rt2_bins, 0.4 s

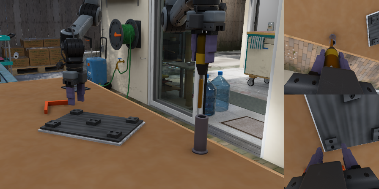R 339 16 71, 0 -1 -100, 89 45 0, 52. L 215 544 291, 0 0 -100, -1 -100 0, 36. Base. Camera 851 1071 400, -61 -75 -26, -78 63 1

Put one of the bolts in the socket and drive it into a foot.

0 128 128 128 128 128 128 115 128 128 128 128 128 128 185 136 195 89
